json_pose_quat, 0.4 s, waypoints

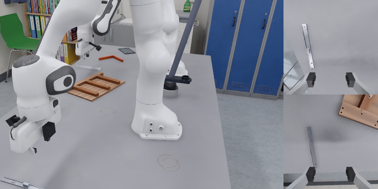R 564 -177 107, 0 0 -100, 4 100 0, 60. L 354 717 111, -1 -1 -100, -10 -99 1, 60. Camera -71 1325 632, 15 -89 -44, -98 -19 5
{"right": {"position": [0.564, -0.177, 0.107], "rotation": [0.002, 0.020, 1.000, 0.001], "gripper": 0.060}, "left": {"position": [0.354, 0.717, 0.111], "rotation": [0.006, 0.999, -0.052, -0.003], "gripper": 0.060}}

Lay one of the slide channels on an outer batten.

{"left": {"position": [0.349, 0.728, 0.106], "rotation": [0.000, 0.999, -0.052, -0.001]}}
